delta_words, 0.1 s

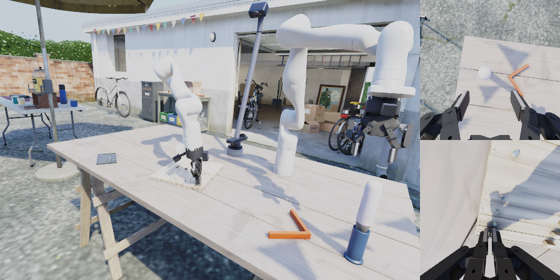R -25 424 875, 17 99 -2, 14 0 99, 6. L 441 169 556, -16 94 -30, -87 0 49, 71. Camera 466, 2 27 96, 100 -6 0

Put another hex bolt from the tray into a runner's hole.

R right 2 down 1 tipaway 0 close 5 L right 0
